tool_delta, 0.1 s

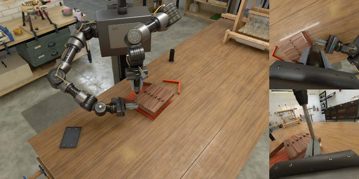R -16 879 846, 98 8 17, 18 0 -98, 2. L -7 731 846, 0 100 0, -98 1 -17, 35. Base. Camera 1008, -2 66 75, 100 3 0

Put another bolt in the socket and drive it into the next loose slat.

R500500500500500500498 L499500500500500500490 B500500500
